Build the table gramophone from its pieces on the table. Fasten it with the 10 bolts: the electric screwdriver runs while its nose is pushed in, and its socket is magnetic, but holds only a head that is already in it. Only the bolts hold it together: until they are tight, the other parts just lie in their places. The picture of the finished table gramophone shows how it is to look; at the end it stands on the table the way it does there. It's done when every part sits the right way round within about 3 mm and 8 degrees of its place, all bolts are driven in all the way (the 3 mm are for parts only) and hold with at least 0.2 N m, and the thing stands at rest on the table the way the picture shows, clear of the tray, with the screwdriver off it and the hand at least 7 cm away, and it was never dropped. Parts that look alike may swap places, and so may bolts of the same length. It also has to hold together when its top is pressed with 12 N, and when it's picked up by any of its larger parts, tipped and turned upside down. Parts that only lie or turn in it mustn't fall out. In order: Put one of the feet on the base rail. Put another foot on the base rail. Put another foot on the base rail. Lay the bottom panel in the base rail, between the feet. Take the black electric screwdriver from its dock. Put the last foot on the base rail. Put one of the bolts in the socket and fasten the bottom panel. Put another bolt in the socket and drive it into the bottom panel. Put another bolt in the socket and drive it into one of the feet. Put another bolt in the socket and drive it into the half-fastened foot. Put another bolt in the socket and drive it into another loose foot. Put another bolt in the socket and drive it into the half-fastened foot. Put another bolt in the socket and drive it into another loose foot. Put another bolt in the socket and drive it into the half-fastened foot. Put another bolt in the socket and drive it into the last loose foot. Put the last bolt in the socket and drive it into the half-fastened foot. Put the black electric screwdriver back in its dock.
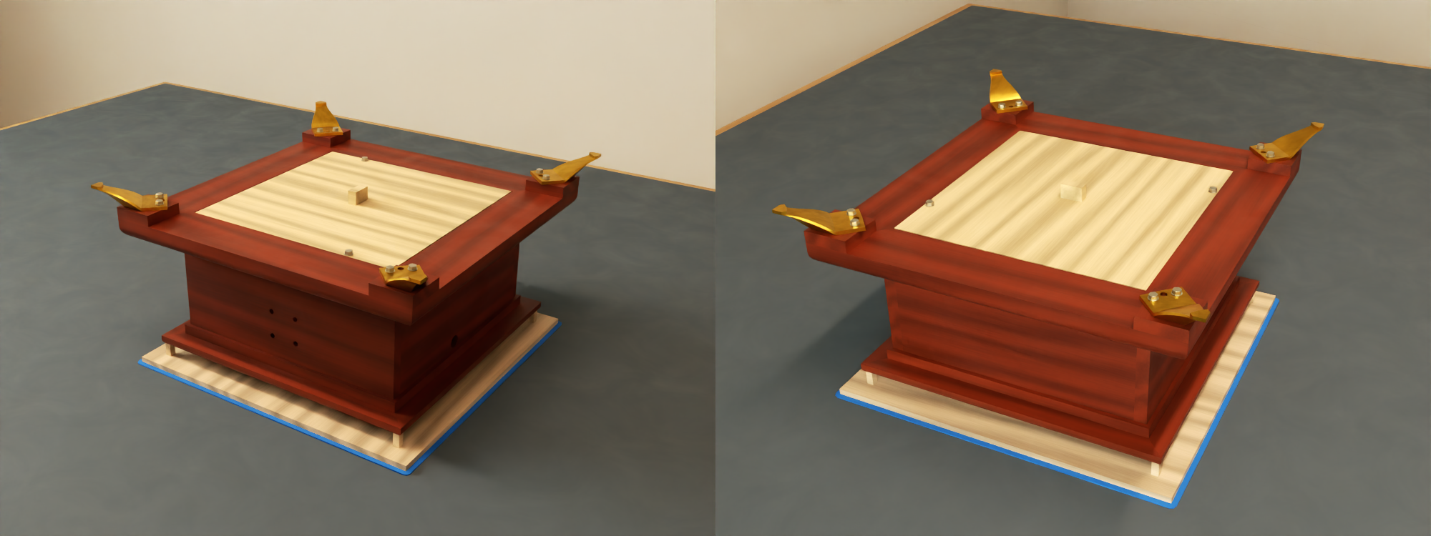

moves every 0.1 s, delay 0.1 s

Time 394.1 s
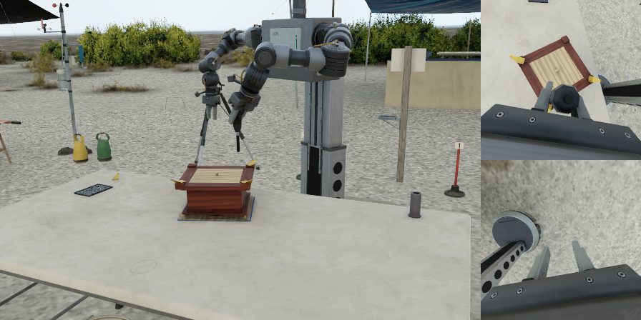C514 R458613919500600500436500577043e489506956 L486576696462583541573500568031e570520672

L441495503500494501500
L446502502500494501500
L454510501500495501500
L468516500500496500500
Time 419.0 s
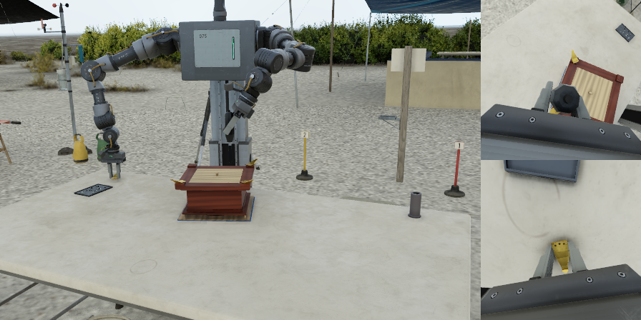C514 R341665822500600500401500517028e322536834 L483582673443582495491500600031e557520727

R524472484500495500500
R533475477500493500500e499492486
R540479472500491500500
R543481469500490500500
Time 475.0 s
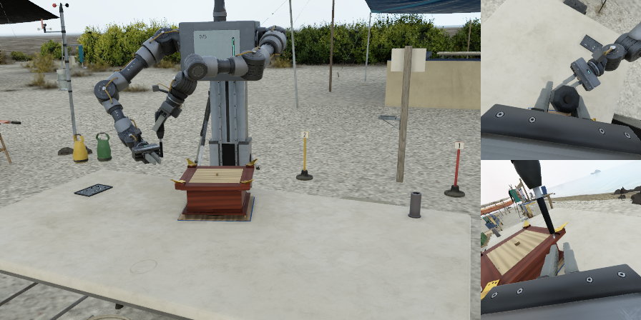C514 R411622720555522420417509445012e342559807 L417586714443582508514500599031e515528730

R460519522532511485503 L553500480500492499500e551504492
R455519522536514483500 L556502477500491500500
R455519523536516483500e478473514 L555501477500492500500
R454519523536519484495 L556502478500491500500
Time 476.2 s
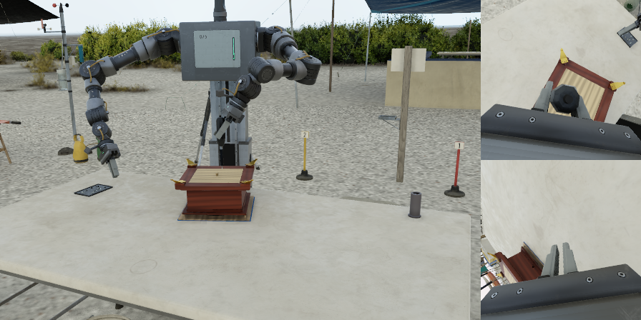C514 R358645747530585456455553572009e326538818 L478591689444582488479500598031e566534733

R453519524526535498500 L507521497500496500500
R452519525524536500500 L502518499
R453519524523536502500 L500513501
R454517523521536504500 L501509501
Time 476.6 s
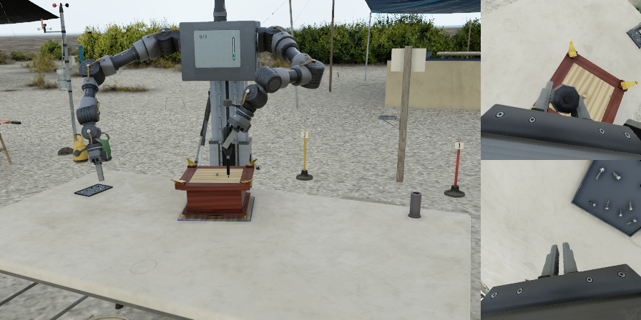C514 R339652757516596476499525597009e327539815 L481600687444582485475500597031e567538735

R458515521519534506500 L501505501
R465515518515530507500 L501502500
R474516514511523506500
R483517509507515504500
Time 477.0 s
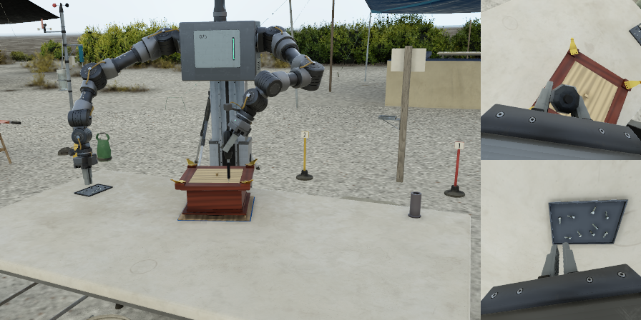C514 R323658765503600495541503591009e332544809 L481602687444582485474500597031e567539735

R490517505504508503500
R496514502
R499509500
R500504500
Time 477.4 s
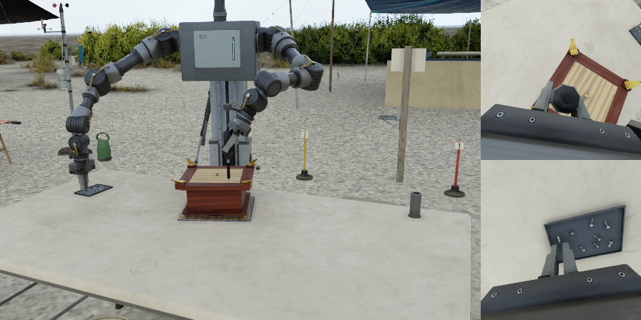C514 R320664767500600500550500586009e336549806 L481602687444582485474500597031e567539735

L500499501
R500500500
hold
hold
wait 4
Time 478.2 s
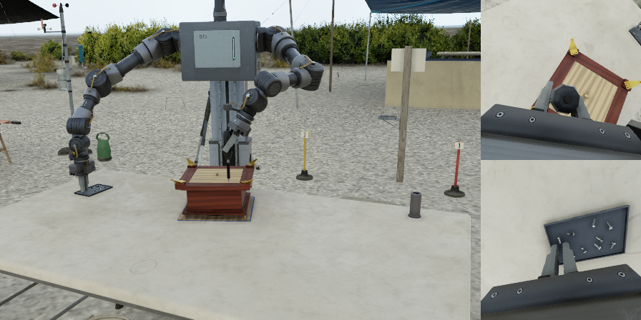C514 R320665767500600500550500587009e336549805 L481602687444582485475500597031e567539735

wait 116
R499500501 L500500501
R497501501 L500501501
R497502502 L500502502
R498503501 L500502501
R499504501 L499501500
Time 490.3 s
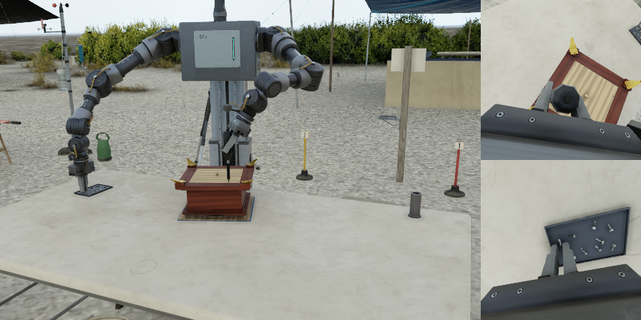C514 R319666768500600500550500587009e337550805 L481603688444582485475500597031e567539736

R500505500 L499500499
R501505500 L500500499
R500504500 L502499500
R500503500 L502499502499500501500
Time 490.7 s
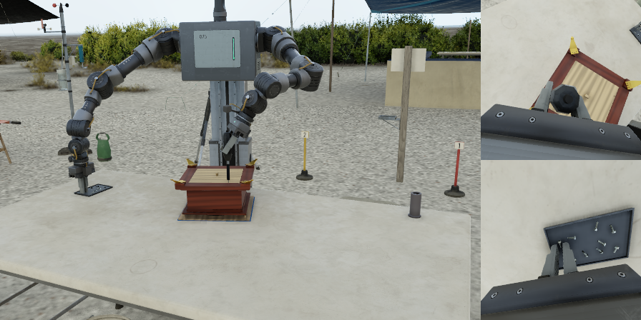C514 R319668768500600500550500587009e338552804 L480603687444582486475500597031e567539735

R500502500499500500490 L501499503
L499500503
L497499501
L497500499
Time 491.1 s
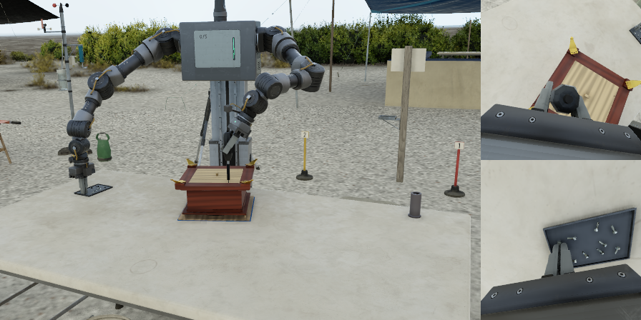C514 R319668768500600499550501587002e339552805 L480603688444581485475501597031e567540736

L499499497
L501499498
L501499500
L501499501
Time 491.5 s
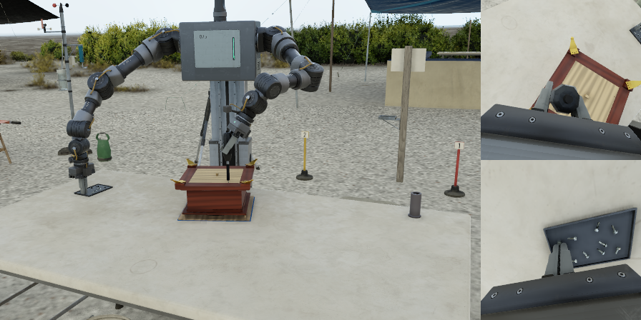C514 R319668768500600499550501587002e339552805 L480604687444581485475500597031e567540736

hold
hold
hold
hold
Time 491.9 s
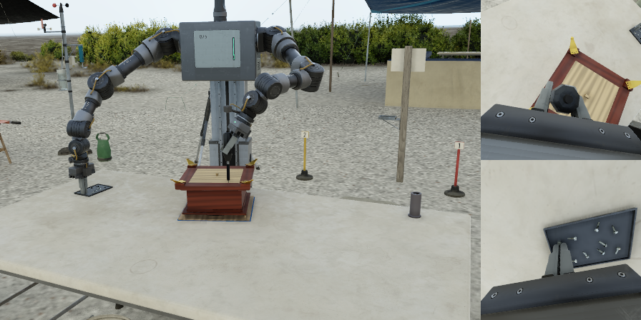C514 R319668768500600499550501587002e339552805 L481604688444581485475500597031e567540736

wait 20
L500500500
R501496500 L500502500
R504490498499497499500 L500504501
R513482493496490497500 L500505501
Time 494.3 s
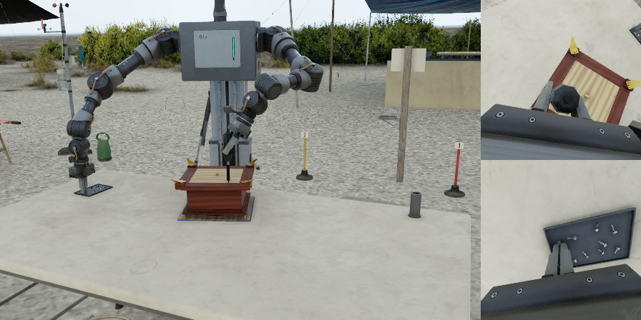C514 R319667767500600499549501587002e337551806 L481605688444581485475500597031e567540736

R523477487492483495500 L499505501
R534476480487474494500e481477515 L499506501
R542478475483466493500 L499506501
R548479473480462494500 L500506500
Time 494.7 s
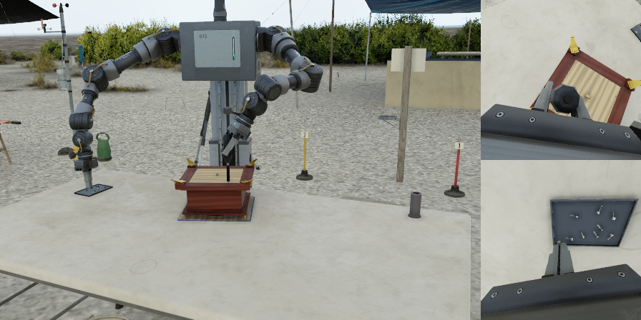C514 R331658760510598485518513597002e330542811 L480605688444581485474501597031e567541736

R551479473478462496500 L500506500
R552478473475462499500
R552479474474463501500
R551480474473464503500
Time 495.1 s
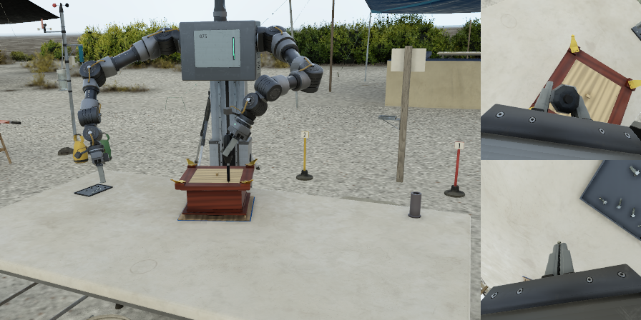C514 R351649750524590463470543585002e327539816 L481606688444582485474501597031e567541736

R552479472471465504500 L499505500
R551478471469467506500e503505497
R550478472468469508500
R550477473467471510500
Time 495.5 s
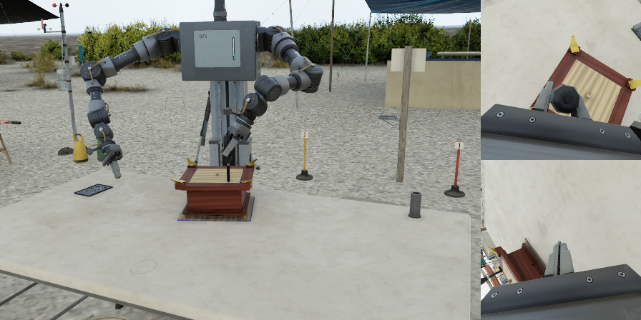C514 R371641738538574444435564540002e328541815 L481606688444582485474501597031e567541736

R550477474466473512500
R551477474465476513500
R550477473464478515500 L499505500
R550477473463480516500
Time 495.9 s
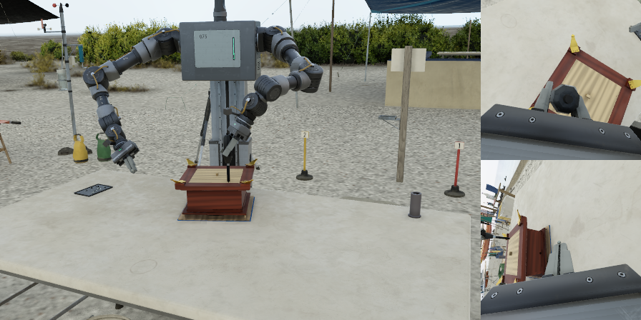C514 R391631728548552430418555485002e333548811 L481606688444582485474501597031e566541736

R548477474463482517500 L500505500
R546478476464486517500e525522480
R543480479466489517500 L500505500
R535484483472492513500
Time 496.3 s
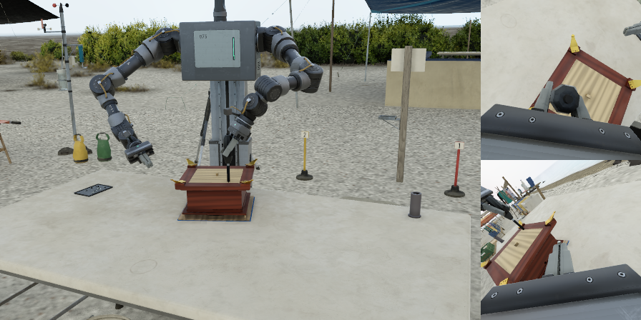C514 R409622718554528421416518449002e342556803 L481606688444581485474500597031e567541736

R525489488480495509500
R512494494490498505500 L499505500
R505498498496499502500
hold
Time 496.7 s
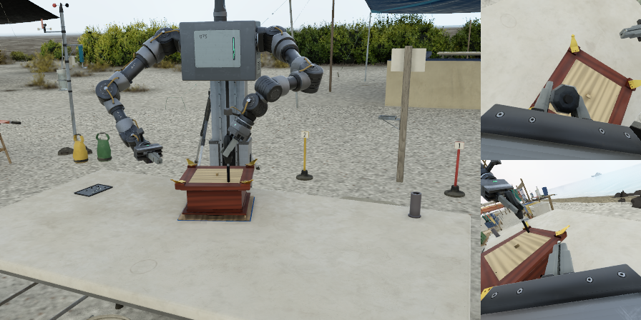C514 R416619715556518419418500443002e347560801 L481606688444581485474500597031e566541736

L499505500
hold
hold
L499505500
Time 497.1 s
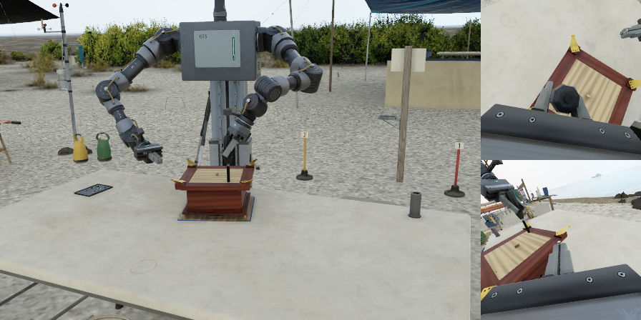C514 R416619715556518419418500443002e347560801 L481606688444582485474500597031e566541736

hold
L499505500
hold
hold
